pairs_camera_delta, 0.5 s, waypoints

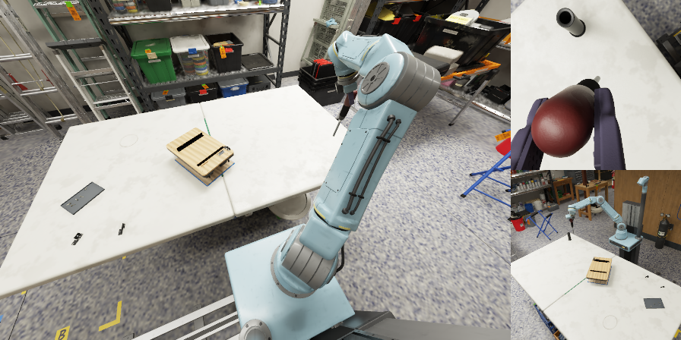R 383 -277 680, 48 59 65, -12 78 -62, 34. Base. Camera 707, 0 -62 -78

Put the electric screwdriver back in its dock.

position x=+138 y=-13 z=+29 rotation rx=+0.0 ry=-0.3 rz=-0.4 grip=-8
